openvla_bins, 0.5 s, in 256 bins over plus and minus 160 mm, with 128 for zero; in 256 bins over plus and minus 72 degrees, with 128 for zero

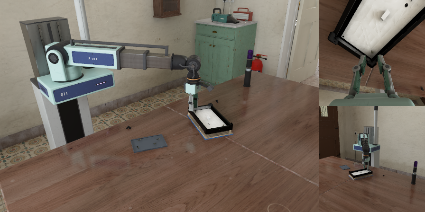R 173 3 1319, 5 89 45, -54 40 -74, 32. Base. Camera 658, -5 -89 -44

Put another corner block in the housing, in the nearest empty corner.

132 129 125 128 130 129 84 128 128 128
